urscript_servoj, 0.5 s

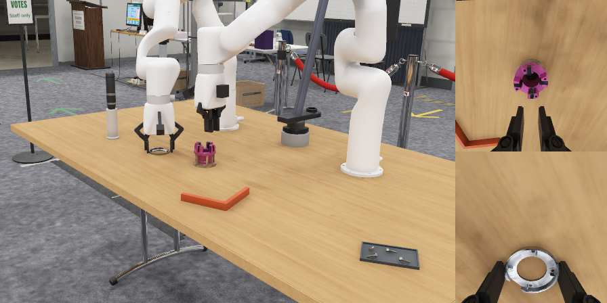R joints 141 -24 -125 140 -38 32 -13, 446 -196 20, 0 0 -100, 86 -51 0, 71. L joints 11 8 34 125 -10 51 152, 396 17 136, 1 6 -100, -98 -19 -2, 20. Camera 1348 1200 510, -62 -73 -29, -76 65 2
servoj([2.4553, -0.4103, -2.1838, 2.4366, -0.6659, 0.5609, -0.2229]) # right
rq_move(53) # right
servoj([0.1846, 0.1349, 0.6006, 2.1791, -0.1686, 0.8956, 2.6535]) # left
rq_move(197) # left

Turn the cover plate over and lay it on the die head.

servoj([2.4527, -0.4111, -2.1811, 2.4356, -0.6629, 0.5629, -0.2255]) # right
rq_move(111) # right
